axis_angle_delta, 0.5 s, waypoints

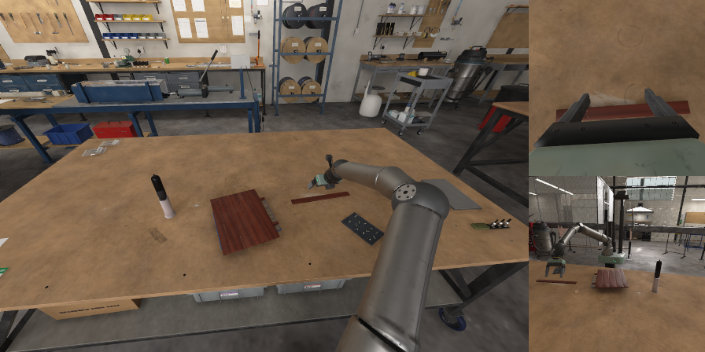R 760 -206 825, 56 7 -82, 12 -99 0, 100. Base. Camera 19 142 1454, 80 -7 -60, -9 -100 0

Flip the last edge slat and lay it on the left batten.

position: 0.0 -0.4 -4.7; rotation: 0.42 -0.69 -0.58 0.3
base: 0.0 0.0 0.0
